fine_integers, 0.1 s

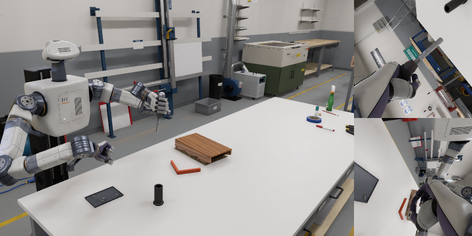R 516 -114 176, 44 61 -66, -80 59 1, 0, tips 18 41 106, 19 54 107, 7 44 66, -10 42 58, -22 40 53. L 654 156 376, 89 43 -17, -42 90 10, 0, tips 35 -64 103, 20 -39 66, 5 -37 67, -9 -31 64, -21 -30 63. Base. Camera 1391 -1005 815, -50 80 -33, 85 53 3
51612,-11354,17602,-10494,20962,4918,0,1791,4074,10591,1894,5371,10718,678,4430,6568,-979,4182,5838,-2175,4045,5306,65391,15555,37638,-3053,17373,4067,0,3462,-6427,10267,2020,-3895,6631,546,-3710,6678,-924,-3106,6436,-2142,-2956,6322,0,0,0

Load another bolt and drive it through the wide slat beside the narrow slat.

52825,-10140,19208,-9829,19546,5512,0,1845,4165,10459,1899,5068,10514,674,4440,6525,-988,4185,5839,-2149,4043,5314,64945,10107,38121,-1945,17541,2753,0,3443,-6584,10216,2041,-4473,5762,465,-4491,5995,-1005,-4123,5364,-2223,-4055,4817,1,7,1
